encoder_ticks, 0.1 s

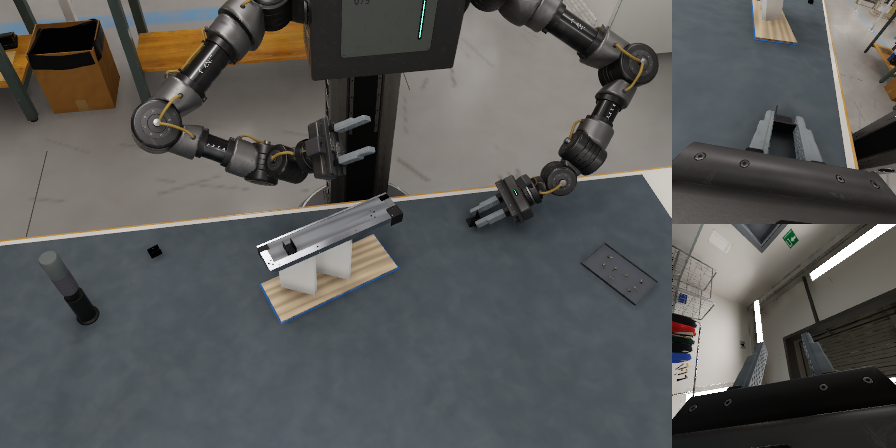R joints 66 48 -110 124 61 15 -83, 475 -118 384, 35 70 62, -87 0 49, 49. L joints 50 58 -87 103 -25 22 -141, 423 197 19, 4 -87 -50, -100 -5 0, 27. Torso joints 710. Base. Camera 1233 -294 1099, -61 10 -78, 15 99 1
2803,2598,792,3460,2741,2217,1109,49,2613,2712,1060,3215,1761,2301,438,27,710,0,0,2048

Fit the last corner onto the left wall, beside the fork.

2803,2598,792,3460,2741,2217,1109,49,2617,2716,1062,3224,1757,2298,444,24,710,0,0,2048
